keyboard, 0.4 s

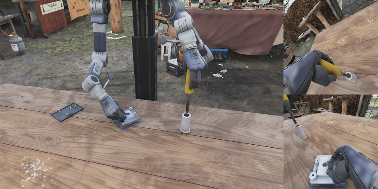R -107 627 791, 60 78 16, 26 0 -97, 0, tips 19 41 106, 19 53 107, 7 45 63, -10 43 56, -22 42 51. L 185 409 714, 2 100 -1, -26 1 97, 23, tips 17 -28 125, 24 -66 125, 6 -66 124, -10 -43 56, -21 -42 51. Base. Camera 662, -2 54 84, 100 4 0

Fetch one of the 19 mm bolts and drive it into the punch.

L> f2 x15
